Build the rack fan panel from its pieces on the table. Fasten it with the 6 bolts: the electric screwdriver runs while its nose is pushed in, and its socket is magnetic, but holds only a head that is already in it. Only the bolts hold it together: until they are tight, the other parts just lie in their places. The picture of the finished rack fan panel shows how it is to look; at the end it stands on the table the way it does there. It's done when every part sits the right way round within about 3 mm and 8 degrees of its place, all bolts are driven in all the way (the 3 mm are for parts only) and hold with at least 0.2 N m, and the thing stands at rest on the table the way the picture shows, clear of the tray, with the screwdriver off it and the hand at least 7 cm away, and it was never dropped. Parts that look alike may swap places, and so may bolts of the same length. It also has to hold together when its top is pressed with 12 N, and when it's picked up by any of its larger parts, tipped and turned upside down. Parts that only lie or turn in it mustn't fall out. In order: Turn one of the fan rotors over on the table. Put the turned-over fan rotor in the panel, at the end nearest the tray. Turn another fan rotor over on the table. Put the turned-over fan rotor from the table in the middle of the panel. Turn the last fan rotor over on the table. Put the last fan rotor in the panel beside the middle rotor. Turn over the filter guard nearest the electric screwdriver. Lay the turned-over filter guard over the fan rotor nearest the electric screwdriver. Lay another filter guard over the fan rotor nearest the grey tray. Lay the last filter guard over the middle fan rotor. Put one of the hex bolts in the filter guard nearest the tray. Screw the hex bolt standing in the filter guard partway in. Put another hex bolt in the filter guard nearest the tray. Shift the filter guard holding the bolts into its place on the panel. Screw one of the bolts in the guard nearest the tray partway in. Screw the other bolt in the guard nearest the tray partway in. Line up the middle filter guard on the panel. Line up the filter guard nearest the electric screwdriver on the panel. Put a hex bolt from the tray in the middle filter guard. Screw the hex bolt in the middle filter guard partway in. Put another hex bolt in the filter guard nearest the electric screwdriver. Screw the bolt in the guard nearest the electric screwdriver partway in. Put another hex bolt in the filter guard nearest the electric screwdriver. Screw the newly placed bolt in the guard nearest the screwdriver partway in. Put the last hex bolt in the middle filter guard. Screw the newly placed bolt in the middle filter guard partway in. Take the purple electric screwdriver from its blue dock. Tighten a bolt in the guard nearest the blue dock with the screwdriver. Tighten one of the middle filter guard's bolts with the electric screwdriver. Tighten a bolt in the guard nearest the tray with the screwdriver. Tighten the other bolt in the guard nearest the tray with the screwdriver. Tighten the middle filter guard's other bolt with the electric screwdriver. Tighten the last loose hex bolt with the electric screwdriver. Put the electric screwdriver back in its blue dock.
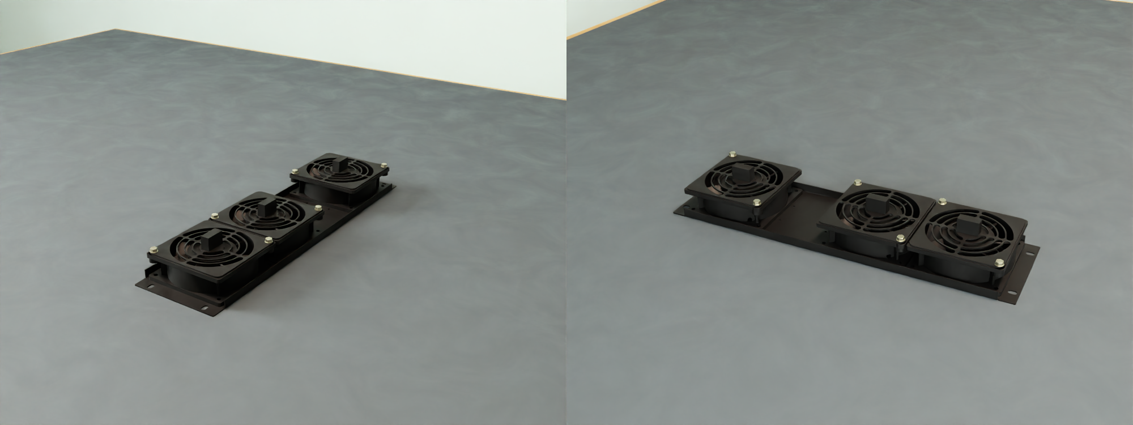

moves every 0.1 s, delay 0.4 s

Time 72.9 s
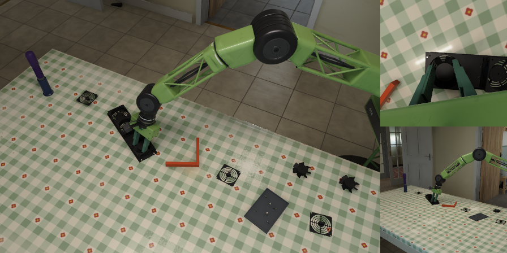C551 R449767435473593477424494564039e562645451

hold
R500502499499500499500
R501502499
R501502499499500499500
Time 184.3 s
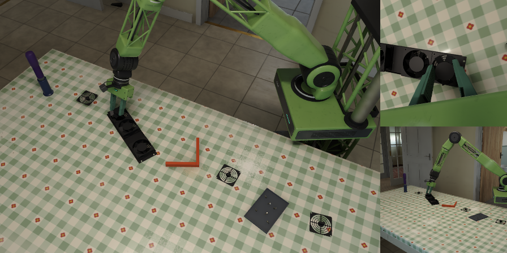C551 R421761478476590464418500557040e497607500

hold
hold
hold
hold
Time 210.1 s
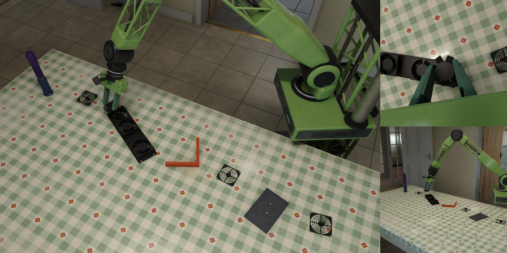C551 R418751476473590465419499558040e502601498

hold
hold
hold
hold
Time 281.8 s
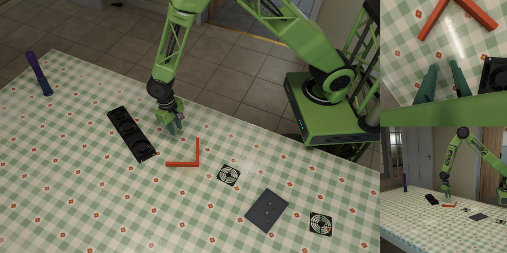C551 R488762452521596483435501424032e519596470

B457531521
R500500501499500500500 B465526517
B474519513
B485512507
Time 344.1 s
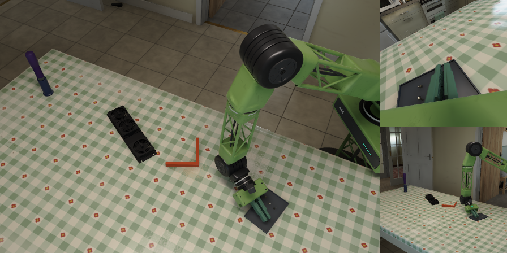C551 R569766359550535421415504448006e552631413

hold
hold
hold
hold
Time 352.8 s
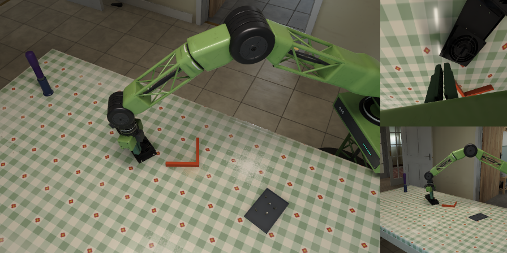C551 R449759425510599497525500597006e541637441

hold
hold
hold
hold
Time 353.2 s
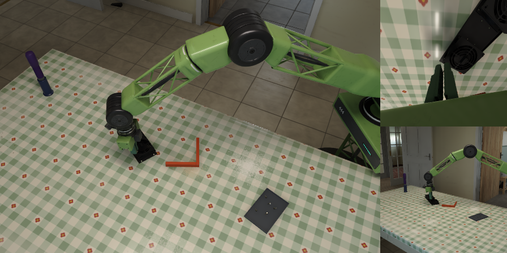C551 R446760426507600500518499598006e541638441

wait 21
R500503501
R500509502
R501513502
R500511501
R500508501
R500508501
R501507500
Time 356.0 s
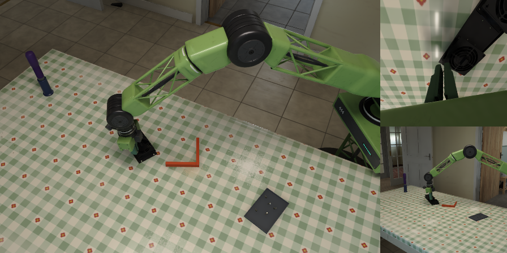C551 R447762426507600500519499598006e540639441

R501504500
R500502500
hold
R500502500
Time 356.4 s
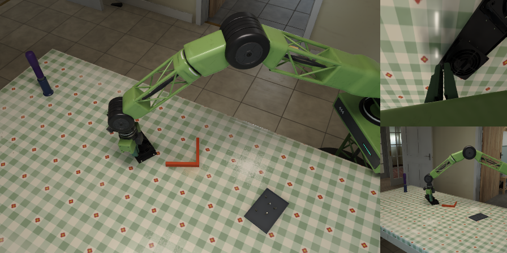C551 R447766427507600500519499598006e539641441

R500503500
R501503500
hold
hold
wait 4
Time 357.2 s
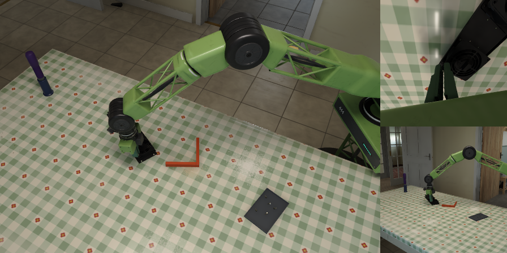C551 R447767427507600500519499598006e539641441

R500501499
R500499499
R500499498
hold
R499501499
R499502500
R500503500
R500502501
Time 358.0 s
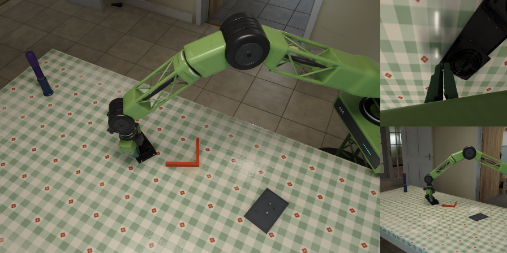C551 R447767426507600500519499598006e539641441

R500501501
hold
hold
hold
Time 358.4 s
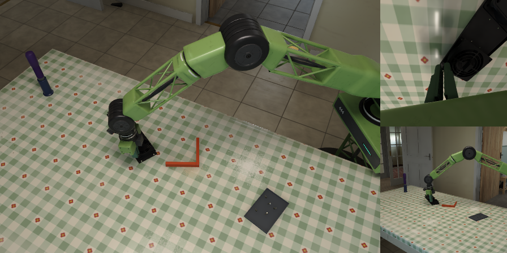C551 R447768426507600500519499598006e539642441

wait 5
R501501499
hold
R500502499
hold
hold
hold
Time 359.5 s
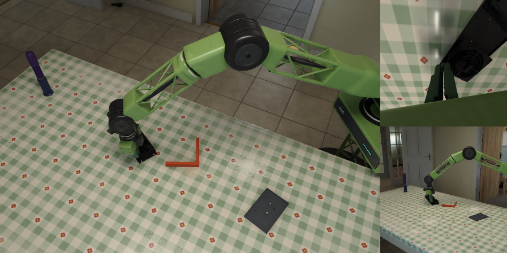C551 R447768426507600500519499598006e539642441

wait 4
R500502500
R500502501
hold
R499502501
hold
hold
R500502499
hold
R500502499
hold
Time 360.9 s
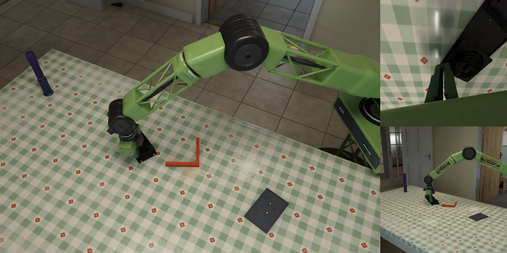C551 R447768426507600500519499598006e538642441

hold
R501502500
hold
R501502501
R500502501
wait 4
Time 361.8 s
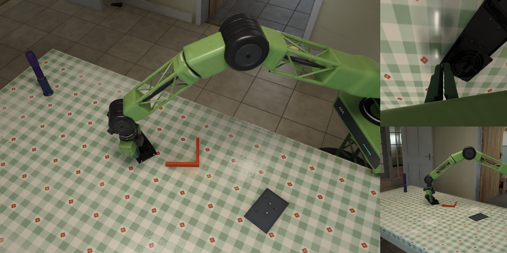C551 R447768426507600500519499598006e539642441

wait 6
R499502500
hold
R500502500
R501502500
R501502501
hold
R500502501
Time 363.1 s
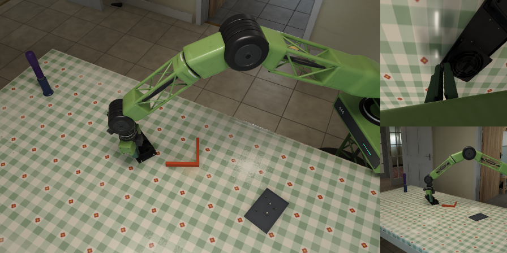C551 R447768426507600500519499598006e538642441

R499502501
R499502500
hold
hold
hold
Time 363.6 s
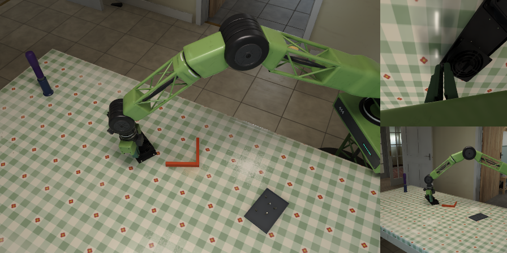C551 R447768426507600500519499598006e539642441

hold
R501503499
hold
R501503500
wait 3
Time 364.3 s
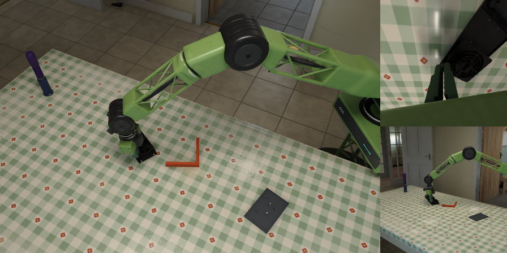C551 R447768426507600500519499598006e539642441

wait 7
R499502500
hold
hold
hold
hold
hold
hold
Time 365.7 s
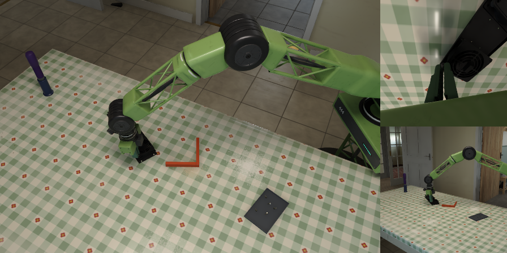C551 R447768426507600500519499598006e538642441

hold
hold
hold
R500503500
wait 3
R500503501
hold
R499503500
hold
hold
R501502499
hold
R501502500
R501503501
hold
hold
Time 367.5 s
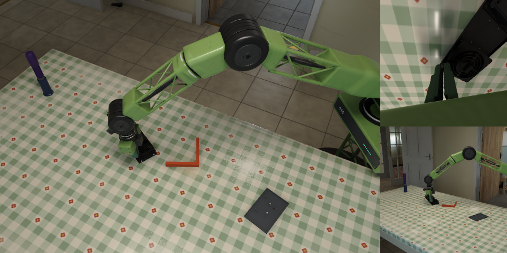C551 R447768426507600500519499598006e538642441

hold
hold
hold
hold
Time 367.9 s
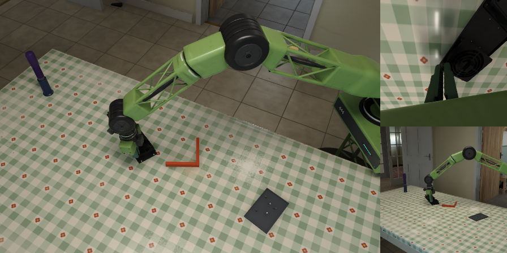C551 R447768426507600500519499598006e539642441

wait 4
R499503500
hold
hold
R501503499
hold
hold
R501503500
hold
R500503501
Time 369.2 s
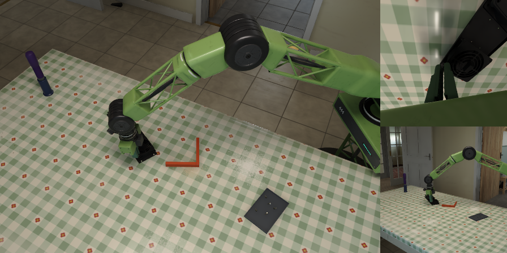C551 R447768426507600500519499598006e539642441

hold
R499502501
hold
hold
hold
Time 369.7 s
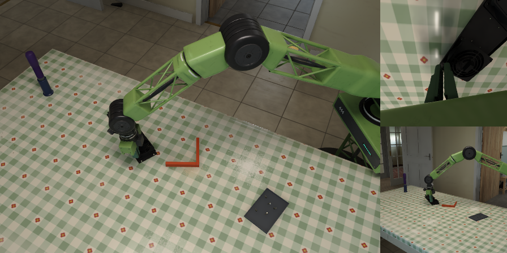C551 R447768426507600500519499598006e539642441

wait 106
R500502499
R500502500
R499503500
R499503501
R499502501
hold
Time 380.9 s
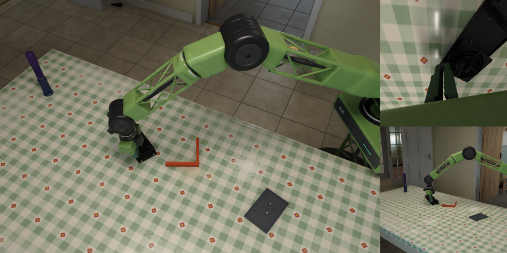C551 R447768426507600500519499598006e539642441

R499502500
R499502499
hold
R500502499
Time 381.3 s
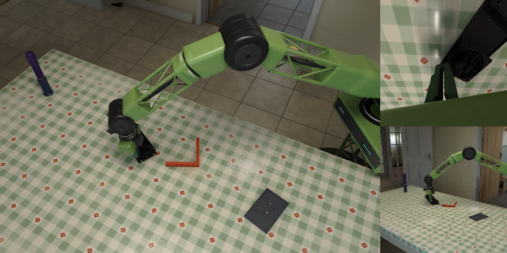C551 R447768426507600500519499598006e538642441

hold
R501501500
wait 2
R500501500
hold
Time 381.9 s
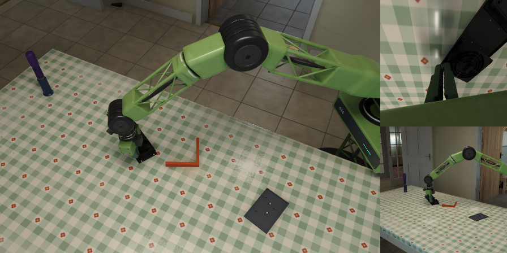C551 R446768426507600500519499598006e538643441

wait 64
R500501500499499501500
R500501500499503502500
R500502500500514501500
R501502501500526500500
R501502501500536500500
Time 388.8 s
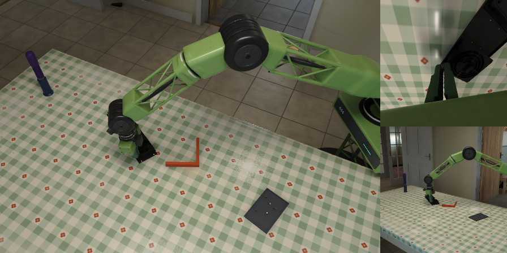C551 R446768426507600500519499598006e538643441

R501502502500542500500
R502502502500543499500
R502502502500543500500
R502502501500542500500
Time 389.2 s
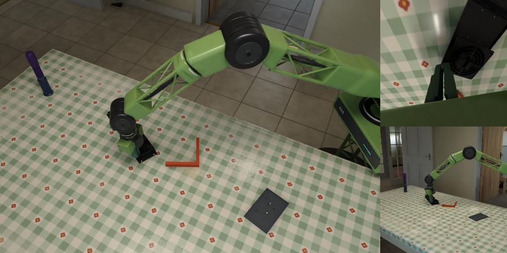C551 R446768427505600497544500590005e539641442

R502502501500541499500
R502502500500541499500
R502502500500541500500
R502502499500541500500
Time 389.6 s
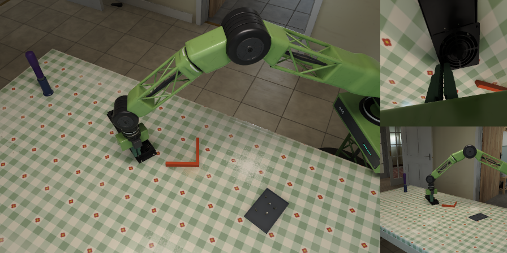C551 R447768428503600495589500546005e540639444

R502502499500539499500
R501502499500533499500
R500502499500525500500
R500502500500514500500
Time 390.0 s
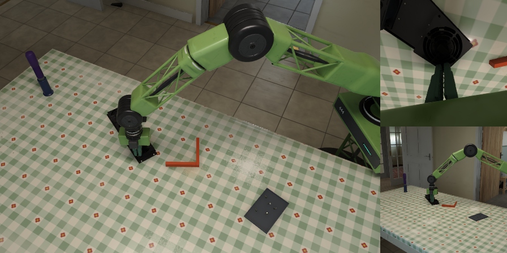C551 R449768429500600494599499487005e541636444

hold
hold
hold
hold
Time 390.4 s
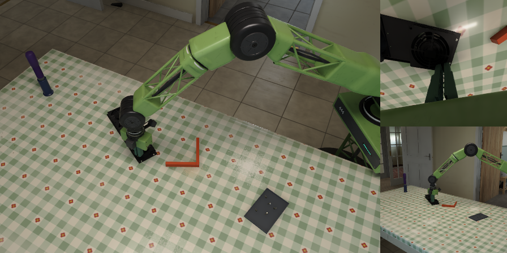C551 R450768429498600495584499446005e542635443

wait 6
R500502500500503500500
R500502500500512500500
R501502499500522500500
R501502499500531500500
R501502498500537499500
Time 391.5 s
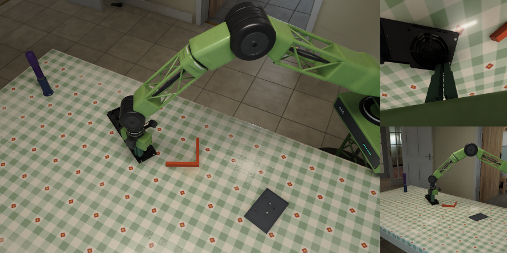C551 R450768429498600495583499444005e542635443

R501502498500538499500
R501502498500538499500
R500502498500538500500
R500502498500538499500
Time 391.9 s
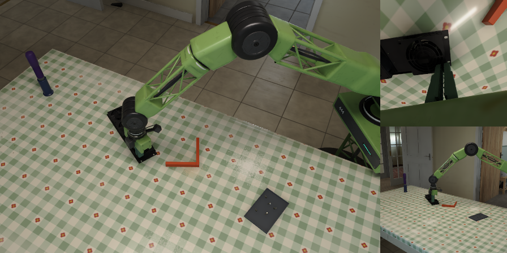C551 R451768428496600496558499418005e543633443

R500502498500538499500
R499502498500538499500
R499502498499539500500
R498501498499539500500
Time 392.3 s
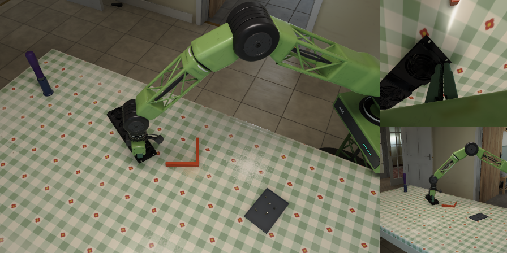C551 R452768427495600499505499400005e543633441

R498501498500539499500
R497501499500540499500
R497502499500540500500
R497502499500540500500
